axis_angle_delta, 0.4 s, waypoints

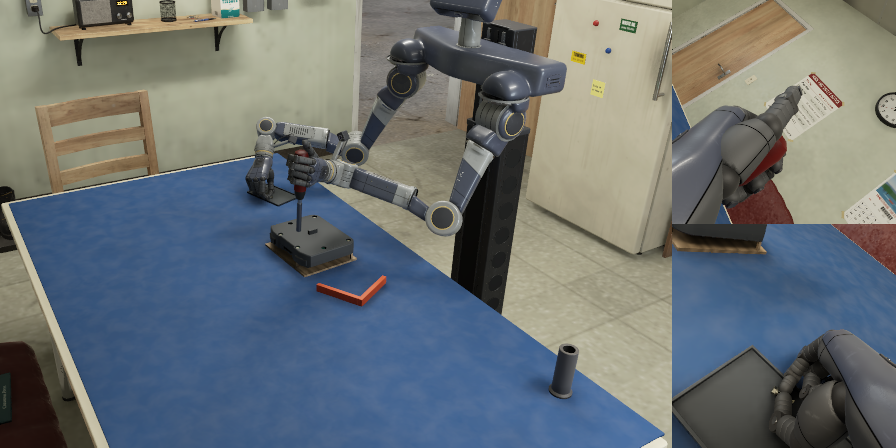R 476 -380 759, -9 24 -97, 78 62 9, 0, tips 18 39 106, 19 52 108, 7 44 66, -10 42 59, -22 41 53. L 629 18 1074, 89 -33 30, -28 -94 -21, 0, tips 69 -93 79, 21 -46 89, 5 -35 79, -11 -29 65, -27 -39 72. Base. Camera 1361 1496 1728, -46 -76 -45, -86 51 2

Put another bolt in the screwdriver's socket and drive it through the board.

right position: 0.1 0.0 1.2; rotation: -0.50 0.42 0.76 0.1; thumb: 0.2 1.7 -1.1; index: 0.3 -1.6 -1.2; middle: 0.0 0.0 -0.1; ring: 0.0 0.0 0.0; little: 0.0 0.0 0.0
left position: 0.1 -0.1 0.1; rotation: 0.57 -0.46 0.68 0.4; gripper: 0.0; thumb: -0.4 -0.1 0.1; index: 0.0 0.1 -0.4; middle: 0.0 -0.2 -0.6; ring: 0.0 -0.2 -0.4; little: 0.0 0.0 -0.3
base: 0.0 -0.1 0.0
